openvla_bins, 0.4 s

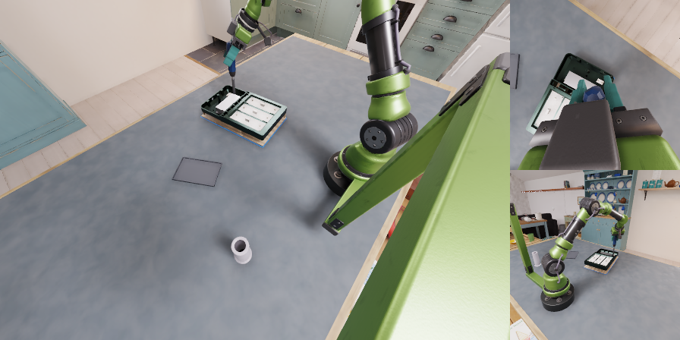R -100 -416 678, -56 46 69, -7 -86 51, 34. Camera 533, 0 -55 -84

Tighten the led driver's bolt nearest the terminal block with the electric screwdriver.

128 129 129 128 128 128 0
